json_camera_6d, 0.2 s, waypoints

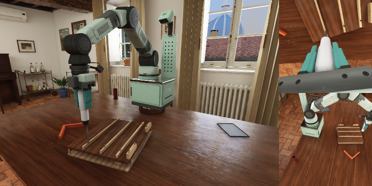R -216 45 586, 1 97 25, 88 11 -46, 34. Camera 406, -1 -97 -24
{"arm": {"position": [-0.216, 0.045, 0.586], "rotation": [0.476, -0.227, 0.850, 0.879, 0.112, -0.463], "gripper": 0.034}}

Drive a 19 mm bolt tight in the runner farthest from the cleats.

{"arm": {"position": [-0.217, 0.049, 0.588], "rotation": [0.485, -0.221, 0.846, 0.875, 0.120, -0.470], "gripper": 0.000}}
